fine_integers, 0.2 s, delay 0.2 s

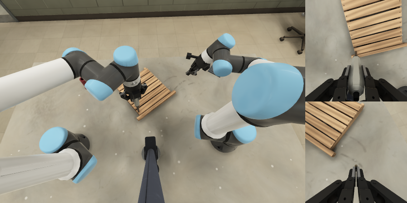R 460 -265 122, 10 40 -91, 94 -34 -4, 2. L 248 64 214, 0 -1 -100, 38 -93 0, 27. Camera -97 -3 844, 45 -2 -89, -5 -100 0
45969,-26473,12154,-23256,-16099,-4591,200,24763,6395,21355,30786,6015,-69,2661

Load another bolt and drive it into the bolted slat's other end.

42155,-18037,11612,-20437,-17095,-5846,0,24811,6744,21195,30743,6005,-78,1679
